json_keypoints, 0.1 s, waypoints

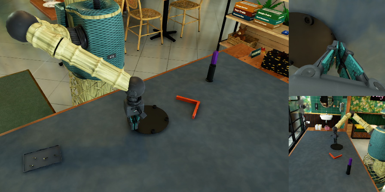R 732 -189 41, -10 4 -99, -32 -95 0, 6. Camera 1401 -633 830, -63 48 -61, 58 81 3
{"arm": {"points": [744.4, -193.5, 160.1, 736.6, -176.6, 40.8, 728.3, -201.5, 40.7]}}

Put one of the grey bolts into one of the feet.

{"arm": {"points": [744.3, -192.7, 158.1, 736.4, -177.1, 38.7, 728.5, -200.9, 38.8]}}
